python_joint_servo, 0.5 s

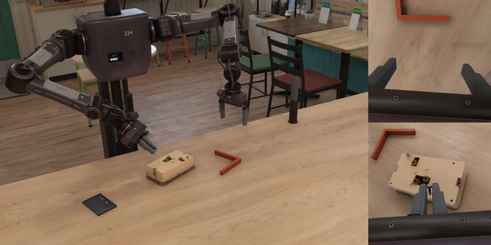R joints 79 48 -117 115 -9 -22 -85, 468 -17 868, 45 58 -68, 67 -72 -18, 8. L joints 111 61 -127 100 -70 6 -123, 466 353 913, 0 1 -100, -94 -34 0, 109. Torso joints 745. Base. Camera 1919 -507 1662, -84 36 -41, 42 91 -5
right.servo_j([1.375, 0.833, -2.043, 2.009, -0.151, -0.391, -1.484])
right.gripper.move(0.008)
left.servo_j([1.941, 1.064, -2.220, 1.747, -1.226, 0.107, -2.150])
left.gripper.move(0.109)
torso.move(0.745)
base.move(0.000, 0.000, 0.000)

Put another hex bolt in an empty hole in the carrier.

right.servo_j([1.148, 0.635, -2.141, 1.963, 0.495, -0.503, -2.006])
right.gripper.move(0.000)
left.servo_j([1.944, 1.064, -2.220, 1.746, -1.229, 0.109, -2.150])
torso.move(0.743)
